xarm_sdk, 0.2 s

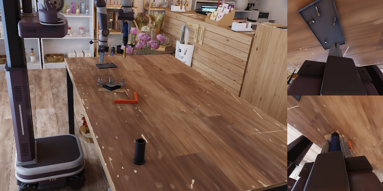R 508 -59 1097, 1 2 -100, 87 -50 0, 34. L 426 261 811, -9 -1 -100, -42 -91 4, 3. Base. Camera -26 -1707 1426, 35 84 -40, 93 -36 7
right.set_servo_cartesian([507.7, -58.8, 1097.4, 179.9, -1.2, 60.3])
right.set_gripper_position(309)
left.set_servo_cartesian([425.9, 260.8, 811.1, 177.4, 4.5, -25.1])
left.set_gripper_position(24)
base.move(0.0, 0.0, 0.0)

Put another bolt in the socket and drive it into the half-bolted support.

right.set_servo_cartesian([507.6, -58.6, 1098.7, 180.0, -1.3, 60.4])
right.set_gripper_position(217)
left.set_servo_cartesian([429.1, 262.0, 825.4, 182.6, -4.0, -24.6])
left.set_gripper_position(0)
base.move(0.0, 0.2, 0.0)
